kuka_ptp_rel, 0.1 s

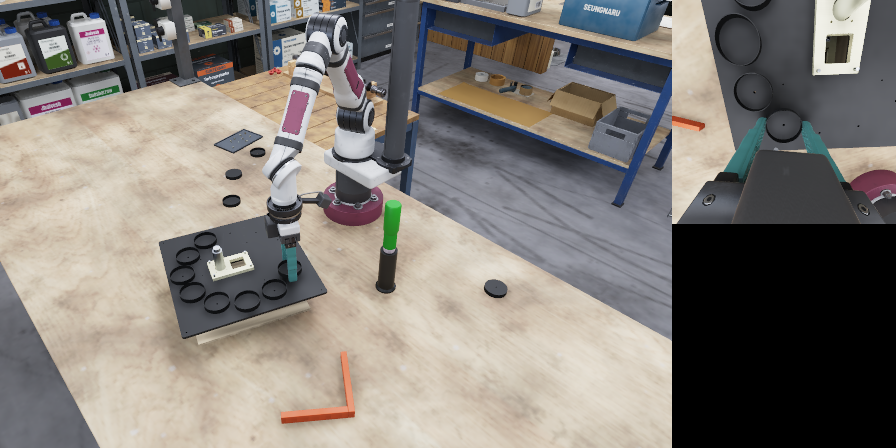R joints -25 31 107 -13 50 38, 352 165 104, -1 0 -100, -43 -90 1, 52. Camera 798 796 810, -54 -58 -61, -74 67 1

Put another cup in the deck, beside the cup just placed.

PTP_REL {A1 -0.05, A2 0.33, A3 -0.20, A4 0.04, A5 -0.15, A6 0.09}
GRIP(47.0)
